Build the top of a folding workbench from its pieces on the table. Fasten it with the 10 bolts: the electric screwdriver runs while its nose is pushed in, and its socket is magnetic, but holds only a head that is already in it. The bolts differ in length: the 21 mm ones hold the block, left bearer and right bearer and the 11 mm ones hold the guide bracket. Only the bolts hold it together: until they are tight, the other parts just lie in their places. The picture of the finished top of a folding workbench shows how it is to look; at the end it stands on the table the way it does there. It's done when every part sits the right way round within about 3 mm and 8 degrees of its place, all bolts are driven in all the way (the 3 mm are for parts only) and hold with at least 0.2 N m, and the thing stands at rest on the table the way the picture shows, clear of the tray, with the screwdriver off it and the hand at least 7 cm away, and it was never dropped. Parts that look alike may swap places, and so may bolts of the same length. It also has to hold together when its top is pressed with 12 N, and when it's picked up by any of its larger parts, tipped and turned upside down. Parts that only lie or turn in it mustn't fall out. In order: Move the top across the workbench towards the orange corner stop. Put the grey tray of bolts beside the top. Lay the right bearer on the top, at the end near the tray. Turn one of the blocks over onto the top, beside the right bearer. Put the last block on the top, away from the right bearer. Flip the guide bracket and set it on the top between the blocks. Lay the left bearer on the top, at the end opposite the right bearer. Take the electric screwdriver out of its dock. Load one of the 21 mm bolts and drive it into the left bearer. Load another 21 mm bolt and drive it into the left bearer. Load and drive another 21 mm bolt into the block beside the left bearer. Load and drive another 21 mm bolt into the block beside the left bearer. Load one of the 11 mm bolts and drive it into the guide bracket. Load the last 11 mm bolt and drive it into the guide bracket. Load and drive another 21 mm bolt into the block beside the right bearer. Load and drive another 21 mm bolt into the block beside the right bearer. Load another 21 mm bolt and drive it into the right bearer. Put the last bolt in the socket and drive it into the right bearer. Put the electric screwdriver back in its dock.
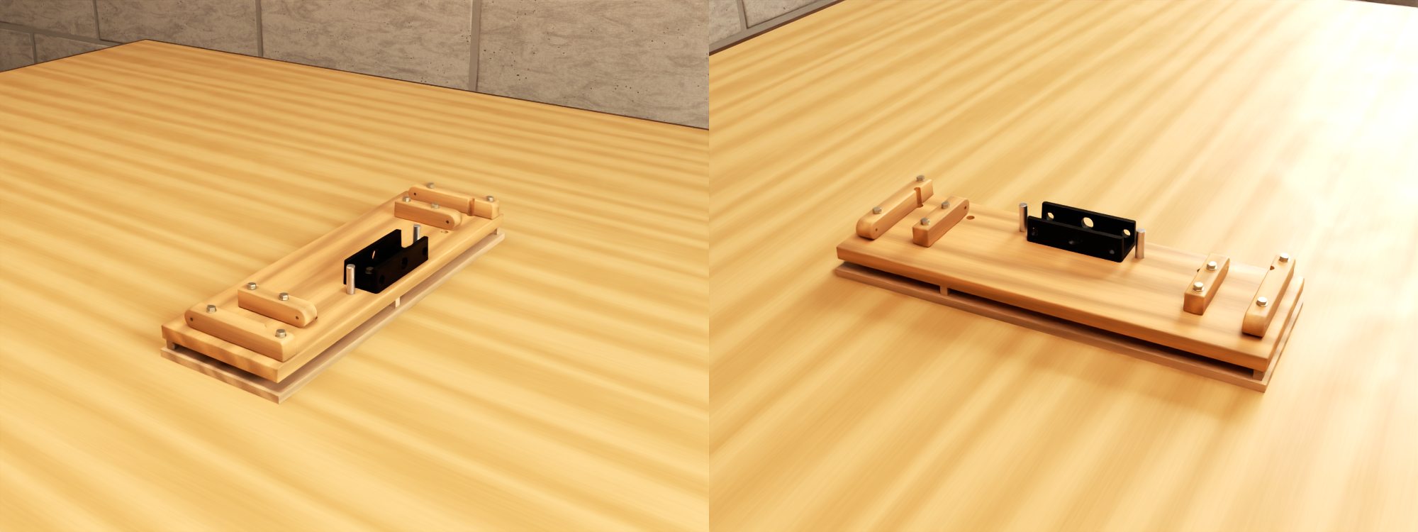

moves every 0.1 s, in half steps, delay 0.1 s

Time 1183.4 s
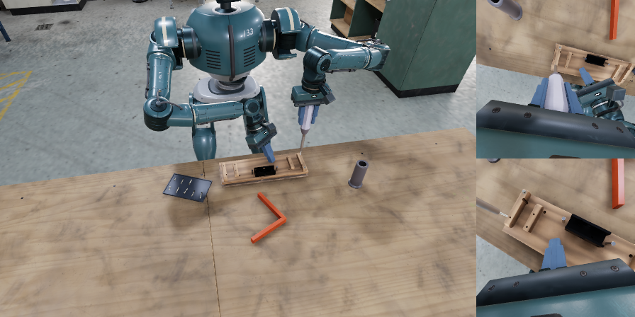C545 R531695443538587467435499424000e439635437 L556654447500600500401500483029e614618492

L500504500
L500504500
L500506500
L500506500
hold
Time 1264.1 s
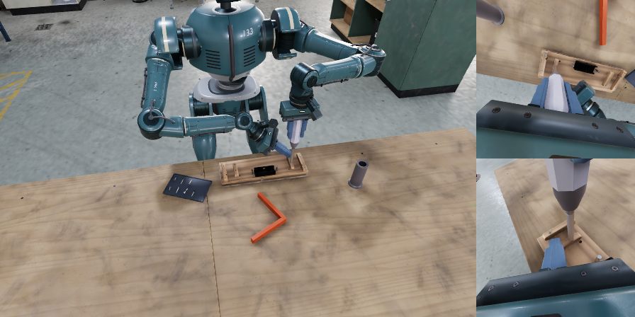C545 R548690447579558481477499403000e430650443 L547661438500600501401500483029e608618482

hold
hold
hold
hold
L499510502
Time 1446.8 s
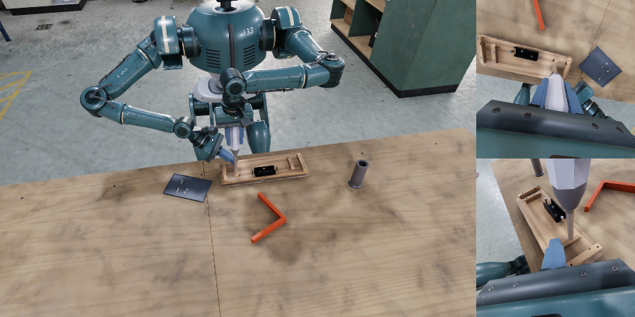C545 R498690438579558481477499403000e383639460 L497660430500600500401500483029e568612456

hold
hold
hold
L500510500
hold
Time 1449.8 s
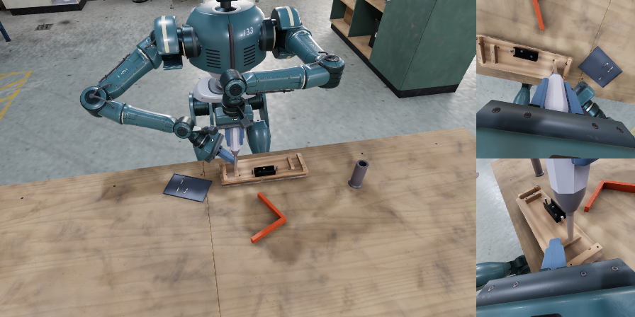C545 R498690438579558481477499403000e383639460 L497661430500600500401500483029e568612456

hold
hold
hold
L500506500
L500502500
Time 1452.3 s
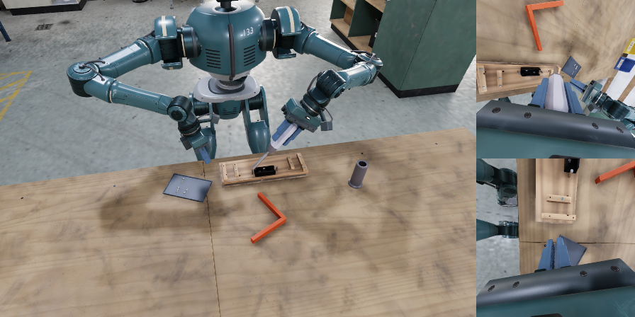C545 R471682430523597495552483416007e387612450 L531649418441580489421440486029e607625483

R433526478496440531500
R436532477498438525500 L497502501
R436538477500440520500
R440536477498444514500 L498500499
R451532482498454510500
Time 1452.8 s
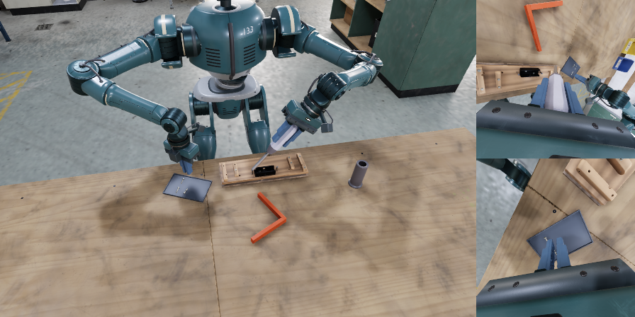C545 R454690424503600499590497456007e386612451 L530650418441580489421440486029e607625483

R466528488500466506500
R482522492501480503500
R493514497
R498506499
R500502500
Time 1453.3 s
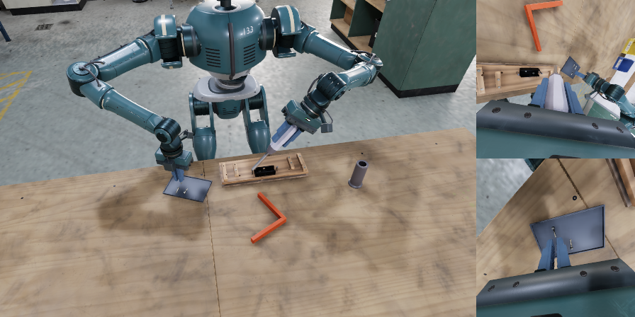C545 R449695422500600500596499471007e385614452 L530650418441580489421440486029e607625483

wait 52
R499502502
R500506504
R503512508
R504518510
R504522510
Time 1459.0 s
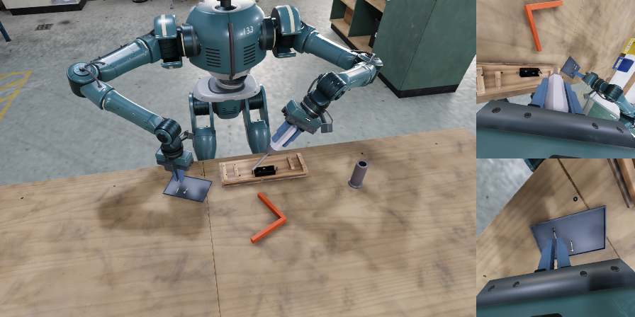C545 R449697423500600500596500471007e385615452 L530650418441580489421440486029e607625483

R503522508
R503518503
R502514501
R500508500
hold
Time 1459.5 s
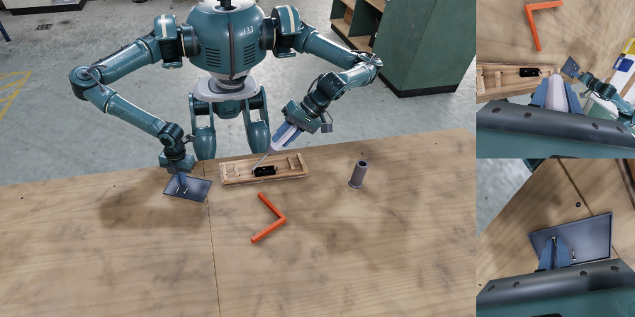C545 R450701424500600500596500471007e386616451 L530650418441580489421440486029e607625483

hold
R500504500500498500493
Re503494497
R500504500500500500500
hold
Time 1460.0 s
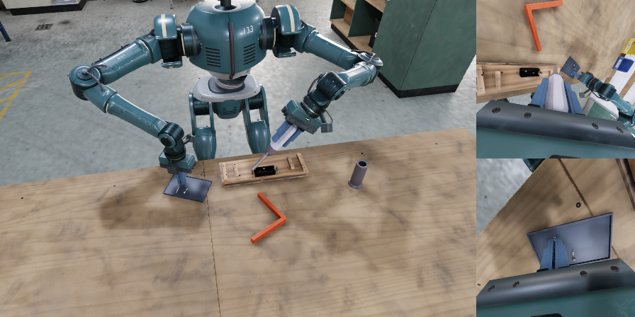C545 R450701424500600499596500472002e386615451 L530650418441580489421440486029e607624483

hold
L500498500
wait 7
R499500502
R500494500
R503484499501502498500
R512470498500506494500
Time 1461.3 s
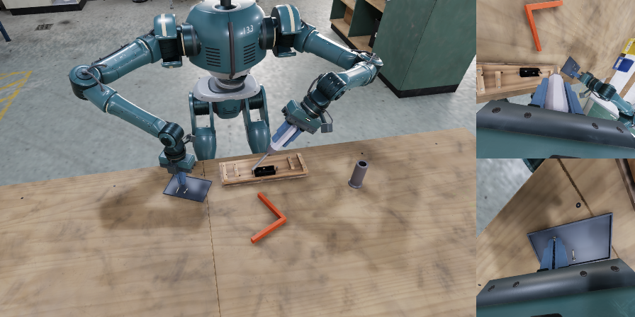C545 R450701424500600499596499471002e386615451 L530650418441580489421440486029e607624483

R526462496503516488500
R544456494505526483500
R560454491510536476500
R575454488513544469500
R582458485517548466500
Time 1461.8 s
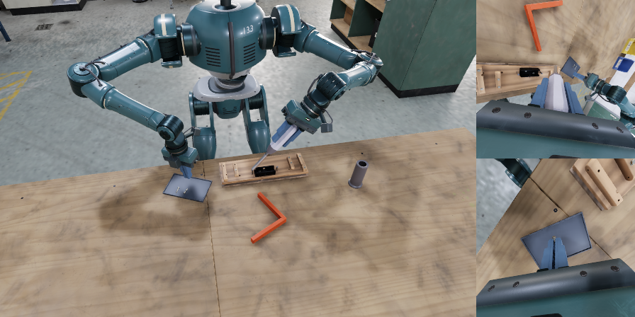C545 R461690423516599503586488451002e387614451 L530650418441580489421440486029e607624483

R588464487519548465500
R591474486524548464500e521512485
R591486486527548466500
R589496483529546467500
R589506483532544466500
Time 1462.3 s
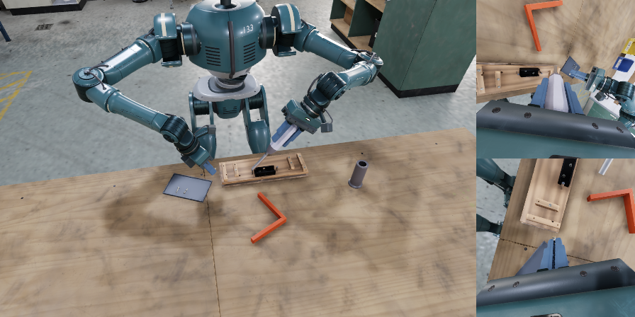C545 R484683419547588509551481416002e393618446 L530650418441580489421440486029e607624483

R586508482533540468500
R576510484531534474500
R560510486524526480500
R541508491517518485500
R523502497508510490500
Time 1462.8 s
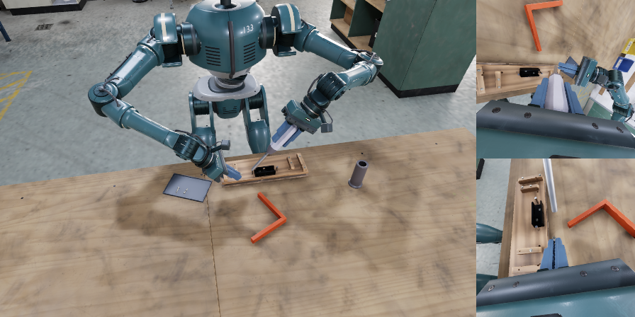C545 R503685415570571512520497402002e401629444 L530650418441580489421440486029e607624483

R509500499504504495500
hold
hold
hold
hold
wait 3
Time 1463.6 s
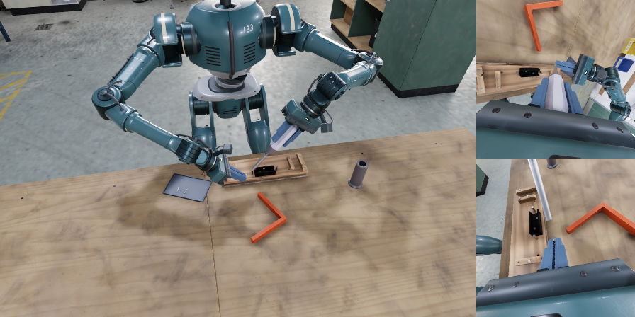C545 R505685415572568512517499401002e402630444 L530650418441580489421440486029e607624483

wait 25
L497502501
L491510501
L483518499
L479522498
L481520499
R500500500 L487514499
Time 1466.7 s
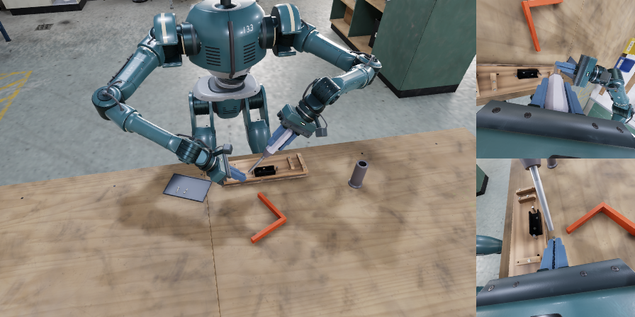C545 R505685415572568512517499401002e402630444 L526654418441580489421440486029e606626482

L492510499
L494506498
L496504498
R500498500 L498502499
L497502501
hold
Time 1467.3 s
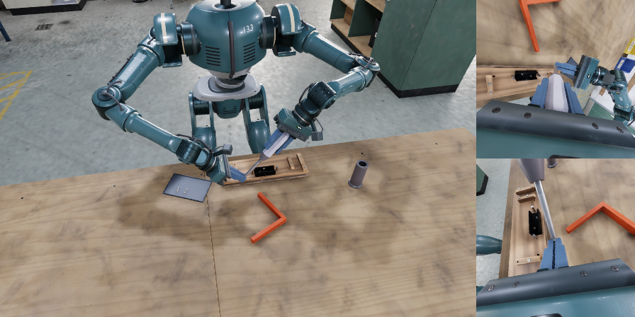C545 R505685414572569512517500401002e402630444 L525656418441580489421440486029e605627481

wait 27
L498504499
L498506499
L494508500
L491510501
L489512500
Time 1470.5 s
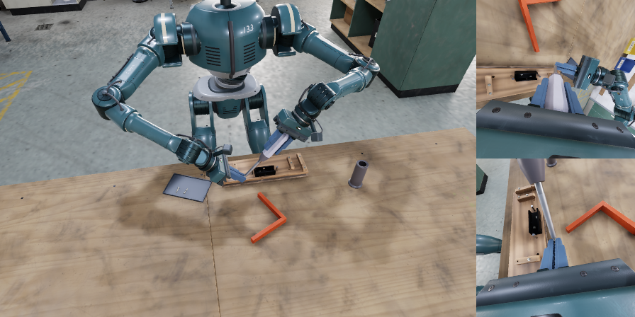C545 R505686414572569512517500401002e401629444 L524657418441580489421440486029e605627481

L490510498
L492508499
hold
L496502500
L497498501
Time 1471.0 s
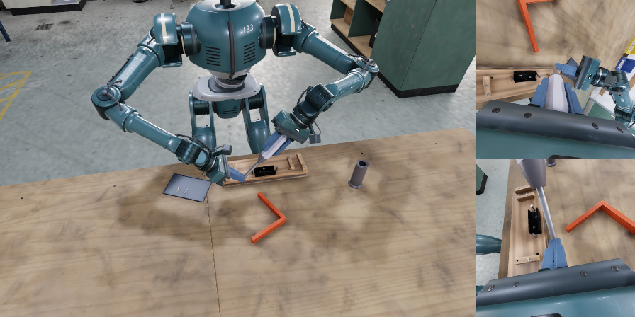C545 R505686414572569511516499401000e401630444 L524658417441580489421440486029e604628480

L500498500
L502496501
hold
hold
L498500499
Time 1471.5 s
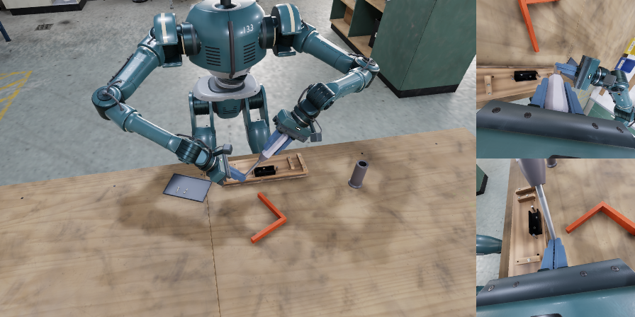C545 R505685414572569512517499401001e402629444 L524657417441580489421440486029e605627481

hold
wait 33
R502500501500500500514
R502500501500500500511
hold
hold
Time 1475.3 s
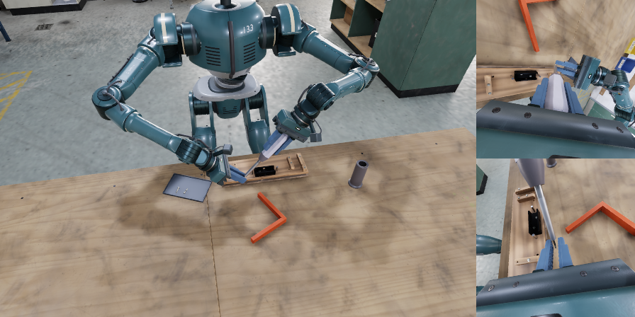C545 R505685414572569512517499401013e402629444 L524657417441580489421440486029e604627481

R497498501
R496494500 L504494502
R491490496 L507490503
R484486496 L510486502
R482484497 L510484502
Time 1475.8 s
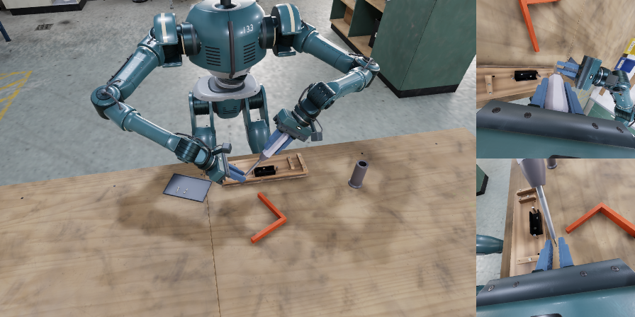C545 R504683414572568512517499401013e400628444 L525656418441580489421440486029e605627481

R486486498 L508486501
R488492502500500500495 L503490503501500498500
R485500509499500502500 L495492507502500490500
R481506520498500504489 L480492516504500480500
R472510536498500506500e473482513 L463490526506500466500
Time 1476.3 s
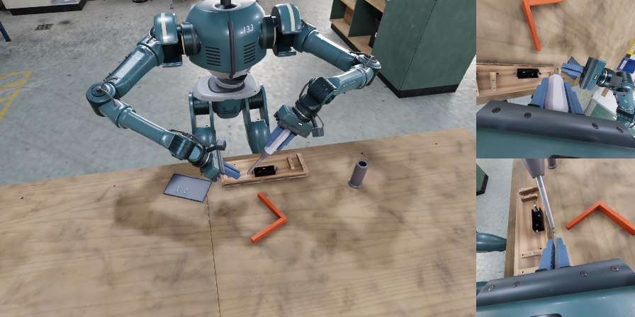C545 R499682416571569511517499401000e396627446 L525654419447584490417446485029e604624479

R464516545499500508500 L450488536508500456500
R461522546498500510500 L439484542508500449500
R466528540499500508500 L430484547508500449500
R478528527500498506500 L424476551507500457500
R487528516 L426478547505500467500
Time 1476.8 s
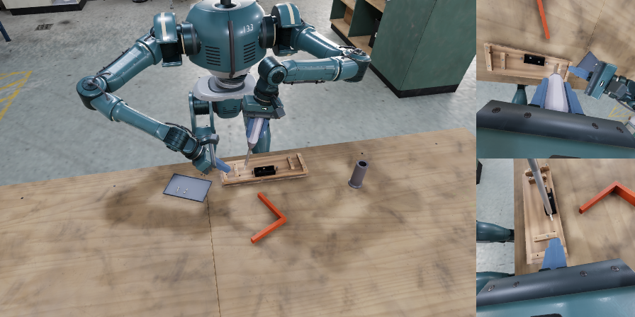C545 R491688426566574510517499401000e389624450 L508650430487599497402486483029e584610462

R495524507 L434486539505500478500
R499518502 L447500532504502486500
L465510522501500492500
R500506500 L481516514
L491518505
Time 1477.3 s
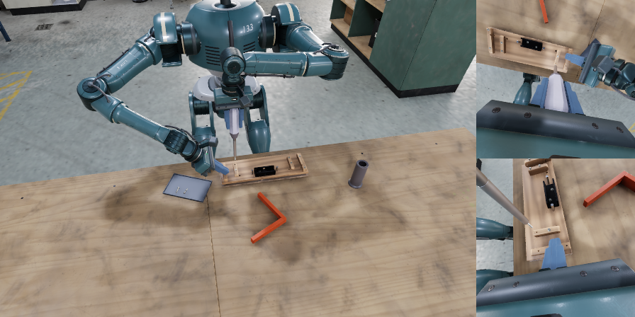C545 R490691427566574511517499402000e389626451 L496650438500600499402500482029e569606456

L499514502
L501508498
hold
L500500500
hold
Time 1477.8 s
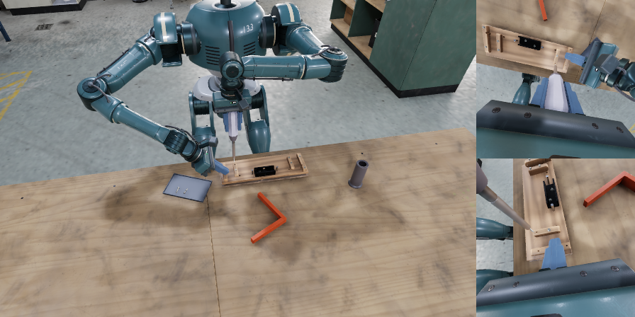C545 R490691427566574511517499402000e389626451 L496653438500600499402499483029e569607456

hold
L501498498
hold
hold
hold
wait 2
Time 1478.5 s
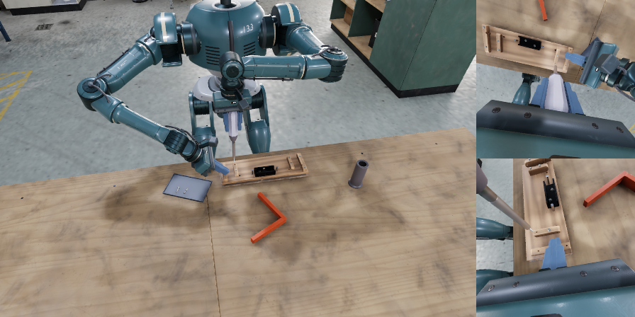C545 R490691427566574511517499402000e389626451 L496653438500600499402499483029e569607456

hold
hold
hold
hold
hold
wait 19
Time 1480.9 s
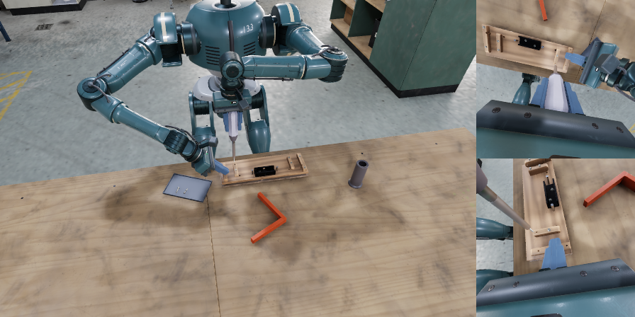C545 R490691427566574511517499402000e389626451 L496653438500600499402499483029e569607456

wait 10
L501500498
L502502496
L502504496
L502504494
L502504496
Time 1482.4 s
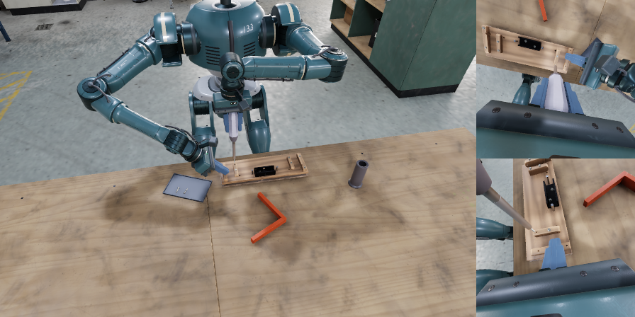C545 R490691427566574511517499402000e389626451 L496653438500600499402499483029e569608456

L501504498
L500504500
L500506500
L500506500
L500506500
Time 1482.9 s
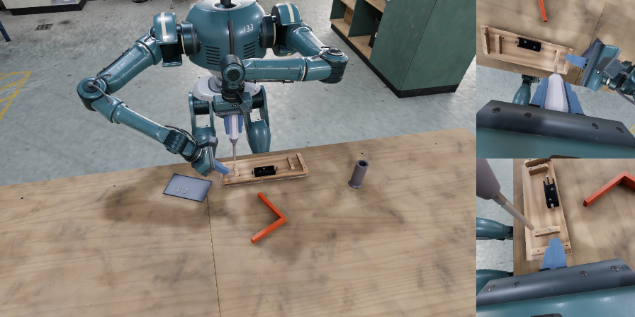C545 R490691427566574511517499402000e389626451 L496655437500600499402499483029e569609456

L500504500
L500504500
hold
hold
L500500500
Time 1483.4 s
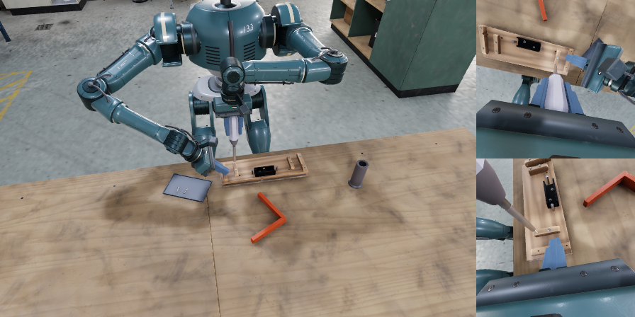C545 R490691427566574511517499402000e389626451 L496656437500600499402499483029e570609456

hold
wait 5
L500502500
L500506500
L500508500
L500506500
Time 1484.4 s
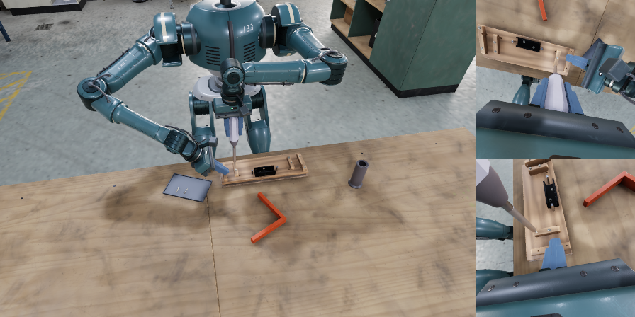C545 R490691427566574511517499402000e389626451 L496658437500600498402499483029e570610456

L500506500
L500506500
L500506500
L500508500
hold
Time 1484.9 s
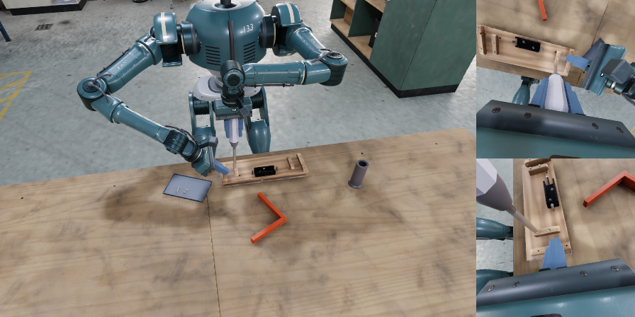C545 R490691427566574511517499402000e389626451 L497659437500600498402499483029e570610456

hold
L500506500
L500508500
hold
L500508500
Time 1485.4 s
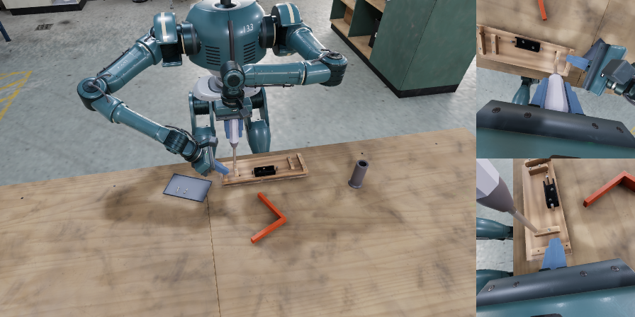C545 R490691427566574511517499402000e389626451 L496659437500600498402499483029e570611456

hold
L500508500
L500508500503502499500
hold
L500508500
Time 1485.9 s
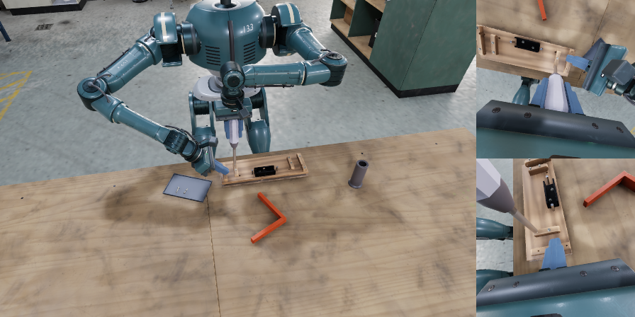C545 R490691427566574510517499402000e389626451 L496660437500600499401500483029e569611456

hold
hold
L500508500
hold
L502508501
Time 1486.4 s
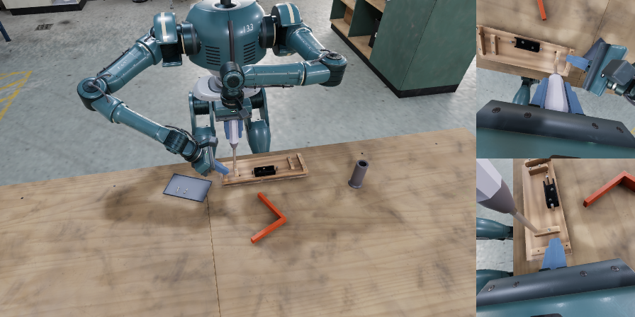C545 R490691427566574510517499402000e389626451 L496660437500600499401500483029e569611456

L502508501
hold
L500508500
hold
L500510500
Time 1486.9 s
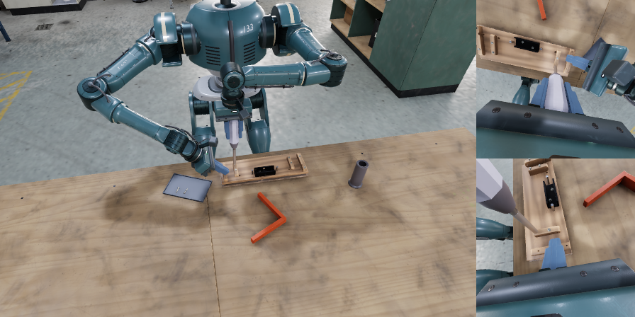C545 R490691427566574510517499402000e389626451 L496660437500600499401499483029e570611456

hold
hold
hold
hold
L502508501
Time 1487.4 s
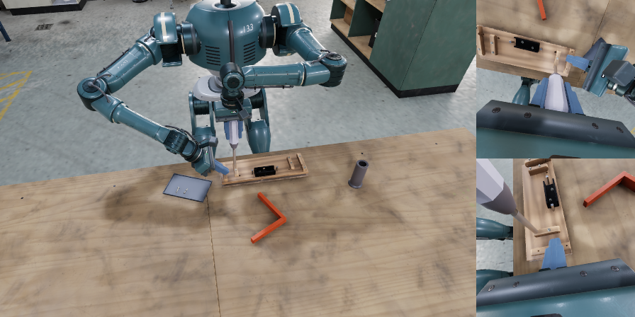C545 R490691427566574510517499402000e389626451 L496660437500600499401500483029e569611456

hold
L502508501
hold
hold
L500510500
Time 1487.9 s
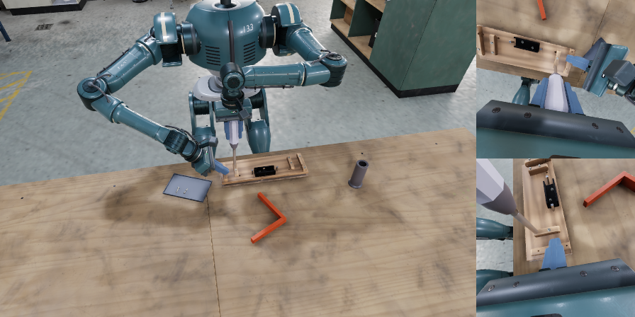C545 R490691427566574510517499402000e389626451 L496660437500600499401499483029e570611456

hold
hold
hold
hold
hold
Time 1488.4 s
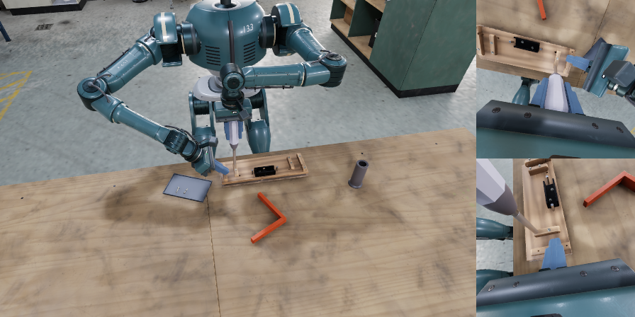C545 R490691427566574510517499402000e389626451 L496661437500600499401500483029e569611456

L502508501
hold
hold
L502510501
hold
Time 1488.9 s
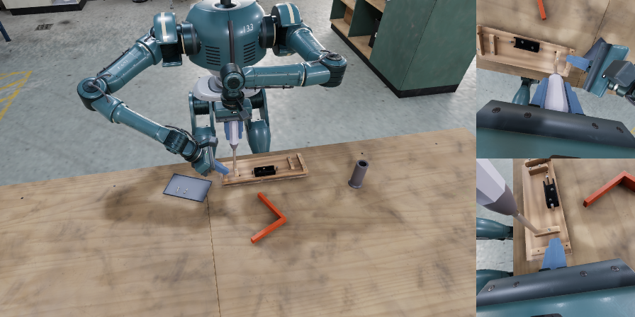C545 R490691427566574510517499402000e389626451 L496661437500600499401499483029e570611456

hold
hold
hold
hold
hold
